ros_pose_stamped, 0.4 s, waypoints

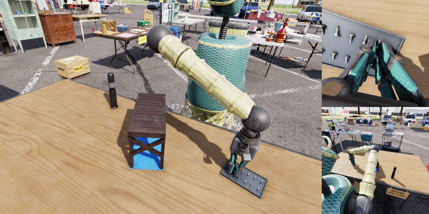R 707 244 24, 3 -1 -100, -22 -98 0, 11. Base. Camera 1244 162 564, -77 -36 -53, -45 89 5
pose: {position: {x: 0.7074, y: 0.2442, z: 0.0241}, orientation: {x: 0.994, y: -0.110, z: 0.018, w: 0.002}}
gripper: {position: 0.0112}
base: {forward: 0.0000, left: 0.0000, turn_left: 0.000}

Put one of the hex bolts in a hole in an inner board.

pose: {position: {x: 0.7076, y: 0.2444, z: 0.0201}, orientation: {x: 0.994, y: -0.111, z: 0.018, w: 0.002}}
gripper: {position: 0.0106}
